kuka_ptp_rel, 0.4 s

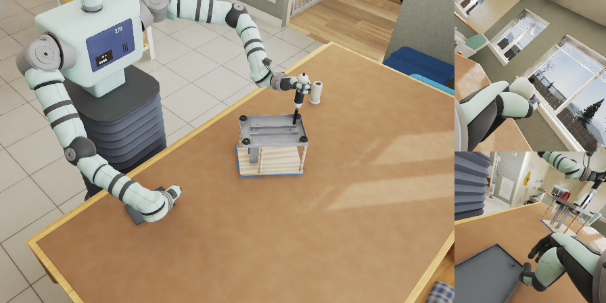R joints 46 21 -17 46 116 -114 -35, 486 -154 796, -37 14 -92, 7 99 12, 4, tips 14 28 90, 15 51 92, 5 36 63. L joints 66 61 -73 84 129 48 26, 707 267 1107, 76 -63 13, -64 -77 -3, 0, tips 30 -54 86, 16 -29 61, 5 -28 60. Torso joints 279. Base. Camera 1162 -674 1892, -44 54 -72, 77 64 1

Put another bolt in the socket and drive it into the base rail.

R: PTP_REL {A1 0.30, A2 -0.14, A3 0.01, A4 -0.59, A5 -0.12, A6 0.06, A7 -0.25}
R: GRIP(3.6)
L: PTP_REL {A1 -0.35, A2 -0.69, A3 -0.03, A4 -1.85, A5 -1.53, A6 -1.29, A7 1.16}
